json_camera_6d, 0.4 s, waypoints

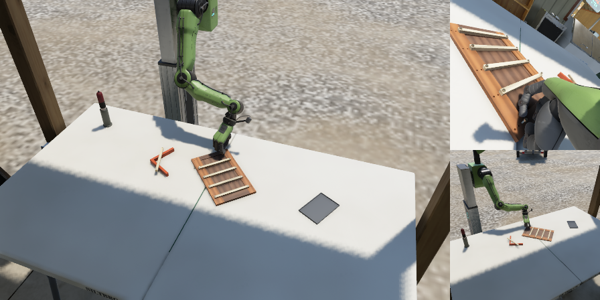R -8 7 1817, 0 77 64, -65 49 -58, 0, tips 9 37 106, 27 55 108, 6 44 76, -10 41 68. Base. Camera 1197, -1 -76 -65
{"arm": {"position": [-0.008, 0.007, 1.817], "rotation": [0.760, 0.417, -0.498, -0.650, 0.490, -0.581], "gripper": 0.000, "thumb": [0.009, 0.037, 0.106], "index": [0.027, 0.055, 0.108], "middle": [0.006, 0.044, 0.076], "ring": [-0.010, 0.041, 0.068]}, "base": [0.000, 0.000, 0.000]}

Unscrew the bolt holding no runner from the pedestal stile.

{"arm": {"position": [-0.008, 0.007, 1.818], "rotation": [0.760, 0.420, -0.495, -0.649, 0.492, -0.580], "gripper": 0.003, "thumb": [0.019, 0.034, 0.105], "index": [0.019, 0.059, 0.107], "middle": [0.006, 0.044, 0.076], "ring": [-0.010, 0.041, 0.066]}, "base": [0.000, 0.000, -0.001]}
